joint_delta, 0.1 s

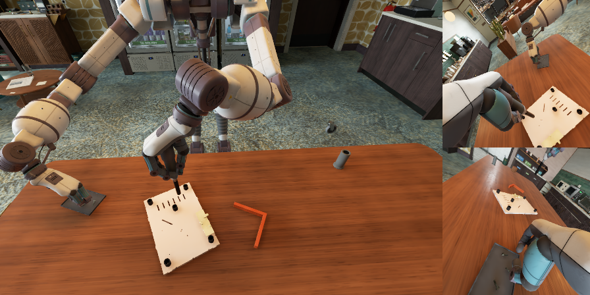R joints 38 52 -27 69 92 -70 -74, 653 -500 812, 0 1 -100, 43 90 1, 7, tips 24 38 133, 26 78 136, 9 54 93. L joints 65 10 -39 82 55 -88 -30, 754 -80 1074, 7 9 -99, -27 96 7, 5, tips 20 -44 152, 33 -80 156, 8 -59 149. Torso joints 554. Base. Camera 1112 38 1487, -73 3 -68, 5 100 -2

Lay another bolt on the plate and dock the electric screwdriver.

R499499500501499501501500t500500500i500499500m500500500 L500500500500501499501495t506469487i497526491m500501500 B500500500
